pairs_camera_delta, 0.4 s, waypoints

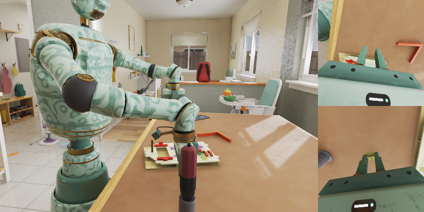R 75 222 666, 0 98 21, -3 -21 98, 21. L 78 28 1133, 0 98 20, 99 -2 10, 24. Base. Camera 410, 0 -98 -20

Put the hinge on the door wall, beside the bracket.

R: position x=+4 y=-56 z=+45 rotation rx=+0.1 ry=-10.0 rz=-2.2 grip=-8 | L: position x=+6 y=-4 z=+80 rotation rx=+0.0 ry=-0.1 rz=+0.0 | base forward=+0 left=+0 turn_left=+0.0
